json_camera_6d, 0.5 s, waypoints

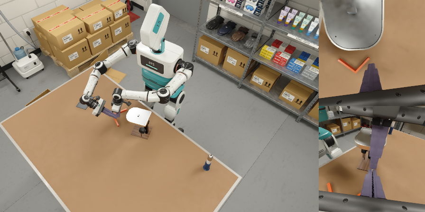R -331 80 1767, 78 49 37, -21 78 -60, 2. L -307 71 1746, -12 59 80, -21 77 -60, 0. Base. Camera 1615, 0 -61 -79
{"right": {"position": [-0.331, 0.080, 1.767], "rotation": [0.585, -0.391, -0.710, -0.205, 0.776, -0.596], "gripper": 0.002}, "left": {"position": [-0.307, 0.071, 1.746], "rotation": [0.970, 0.242, -0.027, -0.209, 0.770, -0.603], "gripper": 0.000}, "base": [0.000, 0.000, 0.000]}

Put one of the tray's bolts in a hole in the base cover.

{"right": {"position": [-0.331, 0.080, 1.766], "rotation": [0.582, -0.393, -0.712, -0.206, 0.776, -0.597], "gripper": 0.000}, "left": {"position": [-0.307, 0.072, 1.748], "rotation": [0.970, 0.240, -0.030, -0.209, 0.770, -0.602], "gripper": 0.011}, "base": [0.000, 0.000, 0.000]}
